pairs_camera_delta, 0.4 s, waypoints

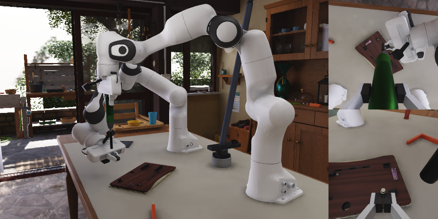R -213 217 1247, 77 41 -48, -57 11 -82, 2. L -231 -32 1181, 1 99 13, -50 -11 86, 33. Camera 487, -1 -99 -14

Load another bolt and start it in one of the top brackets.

R: position x=-25 y=-12 z=-27 rotation rx=-2.9 ry=+1.1 rz=-4.1 grip=-2 | L: position x=+0 y=-1 z=-1 rotation rx=+0.1 ry=-0.1 rz=+0.2 grip=-33
